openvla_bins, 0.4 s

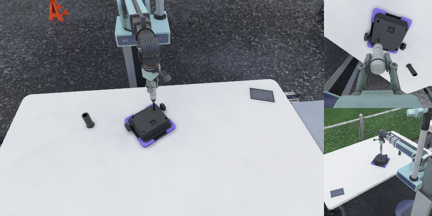R -46 -100 941, 1 60 80, -60 64 -47, 33. Base. Camera 949, 0 -61 -79

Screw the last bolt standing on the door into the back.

129 128 127 127 73 57 0 128 128 128
